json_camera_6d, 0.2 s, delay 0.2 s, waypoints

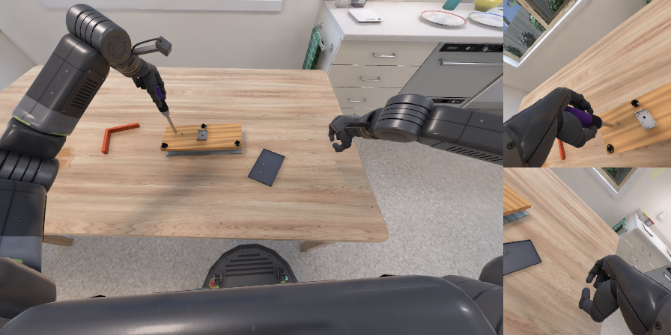R 259 -74 539, -1 54 84, -6 -84 53, 2, tips 18 34 107, 18 60 108, 7 43 74, -10 40 66, -21 39 60. L -293 -218 539, -3 59 81, 19 80 -58, 23, tips 16 -28 124, 24 -64 125, 5 -66 124, -10 -43 56, -22 -42 50. Base. Head -3 53. Camera 558, 0 -53 -85
{"right": {"position": [0.259, -0.074, 0.539], "rotation": [-0.998, 0.048, -0.041, -0.063, -0.843, 0.535], "gripper": 0.002, "thumb": [0.018, 0.034, 0.107], "index": [0.018, 0.060, 0.108], "middle": [0.007, 0.043, 0.074], "ring": [-0.010, 0.040, 0.066], "little": [-0.021, 0.039, 0.060]}, "left": {"position": [-0.293, -0.218, 0.539], "rotation": [0.982, -0.134, 0.131, 0.185, 0.795, -0.578], "gripper": 0.023, "thumb": [0.016, -0.028, 0.124], "index": [0.024, -0.064, 0.125], "middle": [0.005, -0.066, 0.124], "ring": [-0.010, -0.043, 0.056], "little": [-0.022, -0.042, 0.050]}, "base": [0.000, 0.000, 0.000], "head": [-0.059, 0.922]}

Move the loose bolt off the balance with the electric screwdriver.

{"right": {"position": [0.259, -0.074, 0.539], "rotation": [-0.998, 0.048, -0.041, -0.062, -0.843, 0.535], "gripper": 0.003, "thumb": [0.018, 0.035, 0.107], "index": [0.018, 0.061, 0.108], "middle": [0.007, 0.043, 0.073], "ring": [-0.010, 0.040, 0.066], "little": [-0.021, 0.039, 0.060]}, "left": {"position": [-0.286, -0.220, 0.540], "rotation": [0.982, -0.135, 0.130, 0.186, 0.796, -0.576], "gripper": 0.009, "thumb": [0.016, -0.049, 0.117], "index": [0.022, -0.054, 0.122], "middle": [0.006, -0.055, 0.120], "ring": [-0.010, -0.043, 0.056], "little": [-0.022, -0.042, 0.050]}, "base": [0.000, 0.001, 0.000], "head": [-0.059, 0.922]}
